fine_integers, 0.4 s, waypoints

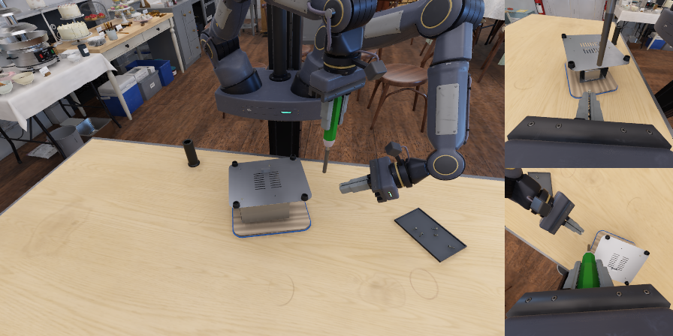R 464 215 329, 0 -1 -100, 71 -70 0, 27. L 478 270 135, 0 -86 -50, -100 0 0, 2. Camera 1000 199 657, -71 -25 -66, -26 96 -8
46447,21451,32934,28942,12085,-94,2698,47757,27020,13471,15869,-15888,9126,171

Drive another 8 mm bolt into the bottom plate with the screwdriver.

48119,26001,33122,28232,13693,43,0,47766,27028,13448,15862,-15883,9125,0
